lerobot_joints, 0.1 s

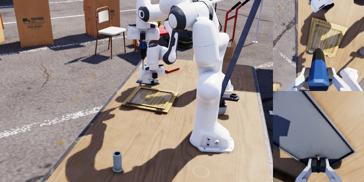R joints -21 27 22 144 -43 15 -90, 492 -293 16, 0 0 -100, -76 -65 -1, 8. L joints 0 12 47 102 -9 69 -30, 500 -57 369, 0 -1 -100, -98 -18 0, 32. Camera 34 1705 901, 25 -87 -43, -96 -28 0
{"right_j1.pos": -21.3, "right_j2.pos": 27.3, "right_j3.pos": 22.3, "right_j4.pos": 143.6, "right_j5.pos": -43.0, "right_j6.pos": 14.8, "right_j7.pos": -90.2, "right_grip.pos": 10, "left_j1.pos": 0.4, "left_j2.pos": 11.9, "left_j3.pos": 46.6, "left_j4.pos": 102.2, "left_j5.pos": -8.9, "left_j6.pos": 69.3, "left_j7.pos": -30.4, "left_grip.pos": 40}

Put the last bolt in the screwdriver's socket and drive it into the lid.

{"right_j1.pos": -21.2, "right_j2.pos": 27.3, "right_j3.pos": 22.2, "right_j4.pos": 143.6, "right_j5.pos": -43.1, "right_j6.pos": 14.7, "right_j7.pos": -90.1, "right_grip.pos": 11, "left_j1.pos": 4.3, "left_j2.pos": 16.4, "left_j3.pos": 46.5, "left_j4.pos": 96.4, "left_j5.pos": -12.2, "left_j6.pos": 71.9, "left_j7.pos": -26.5, "left_grip.pos": 0}
